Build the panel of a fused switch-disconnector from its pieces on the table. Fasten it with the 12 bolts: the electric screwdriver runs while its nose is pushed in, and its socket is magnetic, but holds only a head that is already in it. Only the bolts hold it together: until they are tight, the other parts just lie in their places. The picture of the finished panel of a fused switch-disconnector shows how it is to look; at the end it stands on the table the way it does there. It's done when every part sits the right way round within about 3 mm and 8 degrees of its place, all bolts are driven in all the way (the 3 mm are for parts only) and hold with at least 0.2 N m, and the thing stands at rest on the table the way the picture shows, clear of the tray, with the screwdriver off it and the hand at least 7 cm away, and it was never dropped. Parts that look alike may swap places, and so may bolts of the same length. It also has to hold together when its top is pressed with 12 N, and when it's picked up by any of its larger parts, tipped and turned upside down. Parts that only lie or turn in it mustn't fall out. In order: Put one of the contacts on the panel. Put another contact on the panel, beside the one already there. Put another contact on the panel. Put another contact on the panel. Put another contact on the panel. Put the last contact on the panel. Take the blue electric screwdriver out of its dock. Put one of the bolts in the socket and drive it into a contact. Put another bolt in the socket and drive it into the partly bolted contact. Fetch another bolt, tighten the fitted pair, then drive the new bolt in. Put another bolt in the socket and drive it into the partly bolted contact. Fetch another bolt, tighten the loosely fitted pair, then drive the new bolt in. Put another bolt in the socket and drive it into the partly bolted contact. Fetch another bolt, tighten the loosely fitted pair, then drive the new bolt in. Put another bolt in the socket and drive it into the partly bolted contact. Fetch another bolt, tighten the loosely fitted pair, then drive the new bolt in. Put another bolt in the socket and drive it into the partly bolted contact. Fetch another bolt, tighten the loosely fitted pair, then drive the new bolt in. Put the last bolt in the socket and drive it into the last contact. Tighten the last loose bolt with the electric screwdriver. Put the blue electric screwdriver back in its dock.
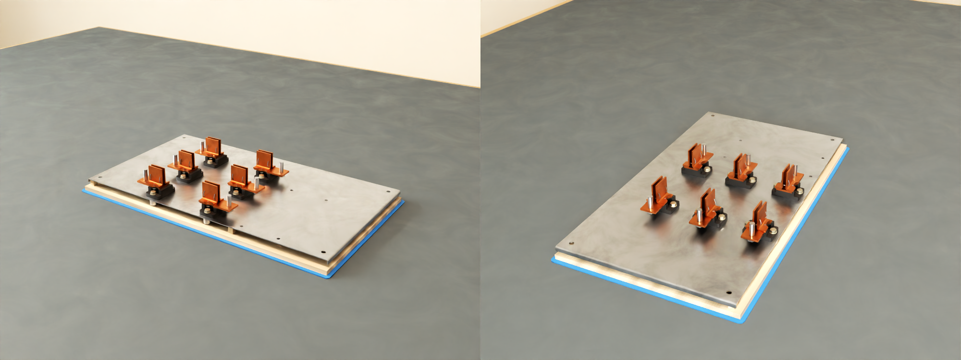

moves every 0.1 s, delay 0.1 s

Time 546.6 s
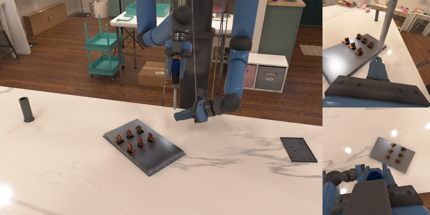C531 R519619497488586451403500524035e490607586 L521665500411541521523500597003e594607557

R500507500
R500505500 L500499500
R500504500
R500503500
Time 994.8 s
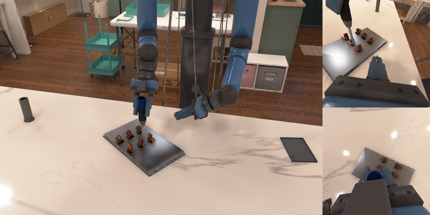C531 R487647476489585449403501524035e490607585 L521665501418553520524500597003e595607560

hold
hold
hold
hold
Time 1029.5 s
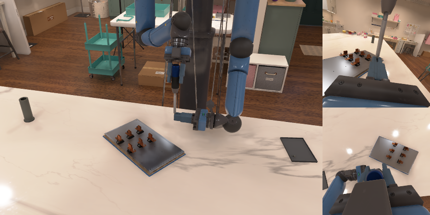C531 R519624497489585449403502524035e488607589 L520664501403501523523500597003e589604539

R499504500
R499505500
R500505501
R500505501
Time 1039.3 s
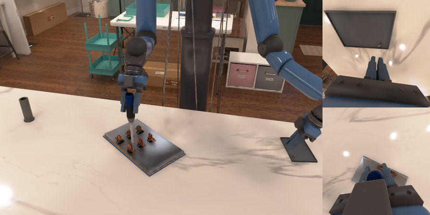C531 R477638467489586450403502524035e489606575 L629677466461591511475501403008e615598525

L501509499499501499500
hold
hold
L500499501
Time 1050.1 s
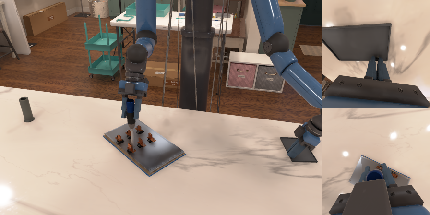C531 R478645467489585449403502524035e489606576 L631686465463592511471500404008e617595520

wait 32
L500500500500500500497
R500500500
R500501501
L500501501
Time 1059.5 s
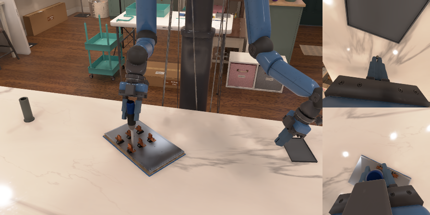C531 R478647468489585449403502524035e489607577 L616675470459591508512514402003e608602533

L457496513514469504500
L457495513515469504500
L457495513516469504500
L457495513517470504500
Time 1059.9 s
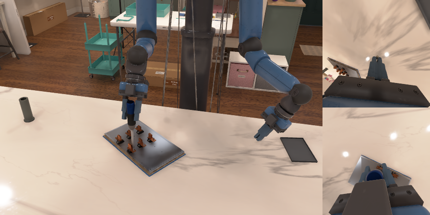C531 R478647468489585449403502524035e489607577 L598673476451587505554535423003e600605545

L457495513518471504500
L458494513519471505500
L460494512520472505500
L460494512521473504500
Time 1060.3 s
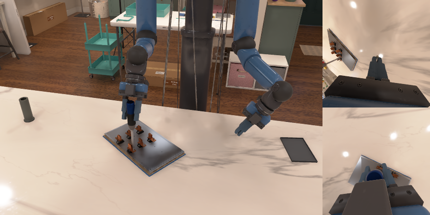C531 R478647468489585449403502524035e489607577 L579671482444582506576555465003e596607554

L459495513522473504500
L458495514522473504500
L459495513523474504500
L460495511524475504500
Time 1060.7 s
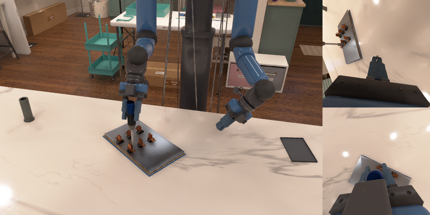C531 R478647468489585449403502524035e489607577 L561669488437577508577562517003e594607560

L461496511525476504500
R500503500 L461496512525477503500
R500502500 L462496513526478503500
R500500500 L462496513527478502500
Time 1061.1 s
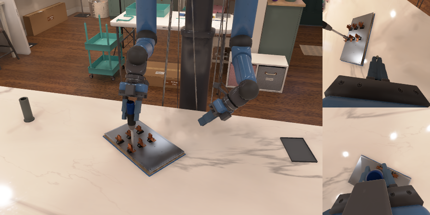C531 R478647468489585449403502524035e489607577 L544667493430570512559549564003e595607563

R500499500 L462497512528479501500
R500499500 L465496511526481501500
R500499500 L470496510523484501500
L476497509519487501500
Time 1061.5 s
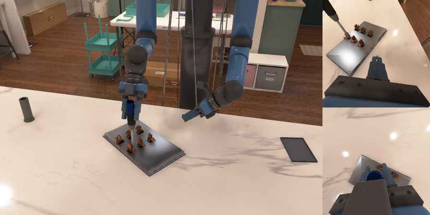C531 R477646468489585449403502524035e489607577 L528665499424563517535518592003e595607563

L483497505514491501500
L490498502508494500500
L495500501
hold
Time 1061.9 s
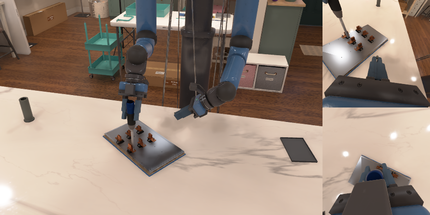C531 R477646468489585449403502524035e489607577 L521664501422560518523501597003e595607561

L500500500500500501500
hold
hold
hold
hold
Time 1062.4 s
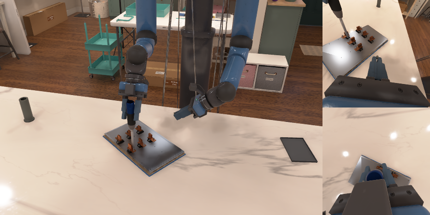C531 R477646468489585449403502524035e489606577 L521664501421559518523501597003e595607561

hold
hold
hold
hold
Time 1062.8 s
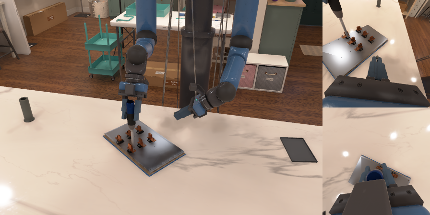C531 R477646468489585449403502524035e489606577 L521664501421559518523501597003e595607561

hold
hold
hold
hold
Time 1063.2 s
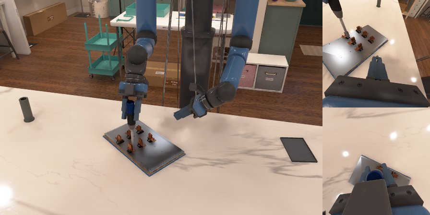C531 R477646468489585449403502524035e489606577 L521664501421559518523501597003e595607561

hold
hold
hold
hold
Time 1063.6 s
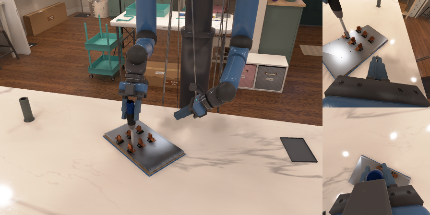C531 R477646468489585449403502524035e489606577 L521664501421559518523501597003e595607561

hold
hold
hold
hold
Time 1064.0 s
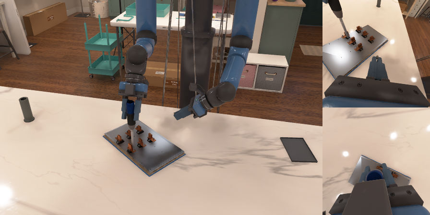C531 R477646468489585449403502524035e489606577 L521664501421559518523501597003e595607561

hold
hold
hold
hold
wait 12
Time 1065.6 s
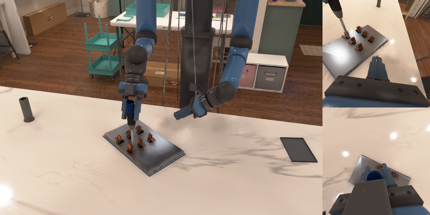C531 R477646468489585449403502524035e489606577 L521664501421559518523501597003e595607561

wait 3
R500494500
R500486500
R502477501
R505472504
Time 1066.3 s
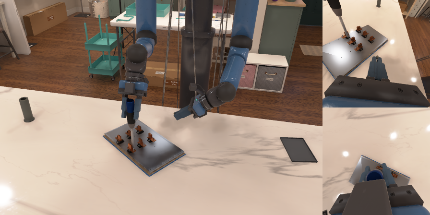C531 R477644467489585449403502524035e489606576 L521664501421559518523501597003e595607561

R513472509
R525476516
R533480522
R536481526
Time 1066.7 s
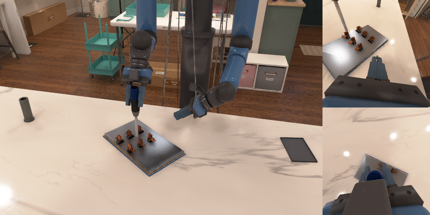C531 R483632471489585449403502524035e490607578 L521664501421559518523501597003e595607561

R536481527
R536480526
R536480525
R536480525
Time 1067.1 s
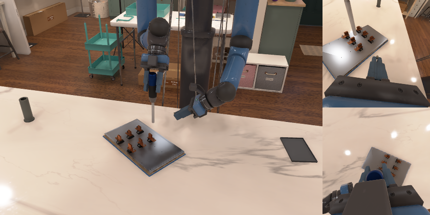C531 R499624483488585449403501524035e490607584 L521664501421559518523501597003e595607561

R534484524
R530489521
R524494517
R517499512
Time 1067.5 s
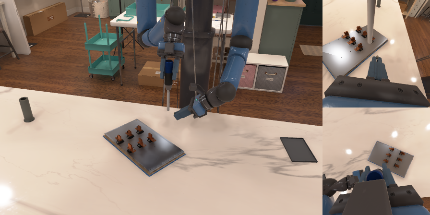C531 R514617493488585449403501524035e490607585 L521664501421559518523501597003e595607561

R510502507
R504502503
hold
hold
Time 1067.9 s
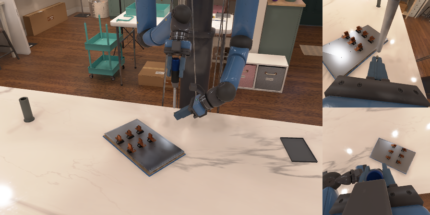C531 R519617496489585449403501524035e490607586 L521664501421559518523501597003e595607561

hold
hold
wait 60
R501504501
R502510501
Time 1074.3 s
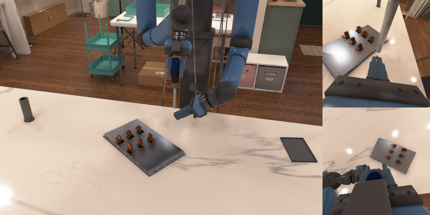C531 R519618496489585449403502524035e490607586 L521664501421559518523501597003e595607561

R502511501
R501509501
R500507501 L501499500
R499505501
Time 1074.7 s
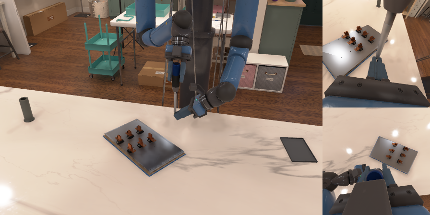C531 R519623497489585449403501524035e489607588 L521664501421559518523501597003e595607561

R499502501
R500501501
R500501501 L499499500502500505500
L498499500503500512500
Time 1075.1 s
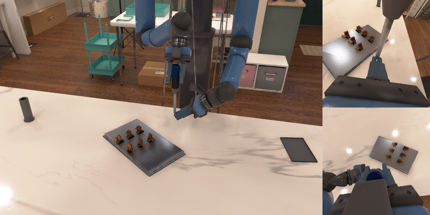C531 R519624497489585449403501524035e488607589 L521664501421558519523501597003e595607561

R500501500 L498499500504500516500
L498498500504500517500
L498498500504500516500
L498498500504500516500
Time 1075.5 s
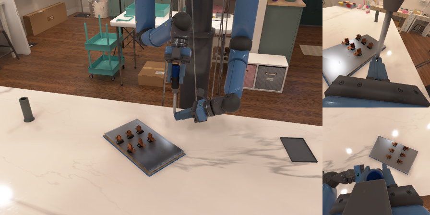C531 R519624497489585449403501524035e488607589 L520665501410537521523500597003e594607558

L498499501504500516500
R500501500 L499499501504500516500
L498499501504500516500
L498498500504500516500
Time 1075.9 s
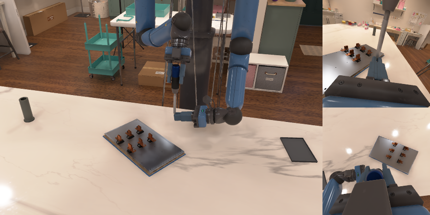C531 R519624497489586449403501524035e488607589 L520665501404513523523500597003e592606549

R500499500 L499498500502500510500
R499497500 L500498500501500504500
R499497501 L500499501
hold
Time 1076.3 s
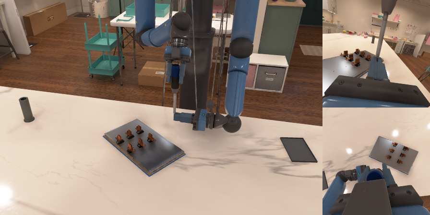C531 R519624497489585449403502524035e488607589 L519664501403500523523500597003e589604539

R499499501
R500501501
R500502501
R500503500
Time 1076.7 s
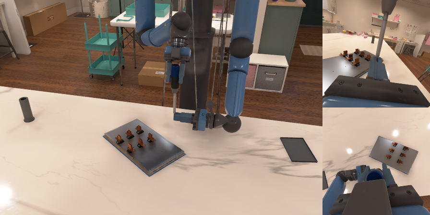C531 R519624497489585449403502524035e488607589 L519664501403500523523500597003e589604539

R499504500
R499504501
R499504501
R500504501
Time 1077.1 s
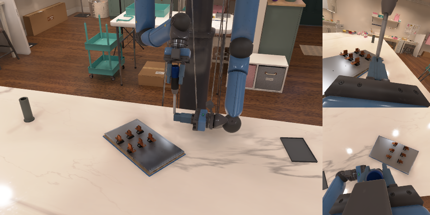C531 R519625497489585449403502524035e488607590 L519665501403501523523499597003e589604539

R500504501
hold
hold
hold
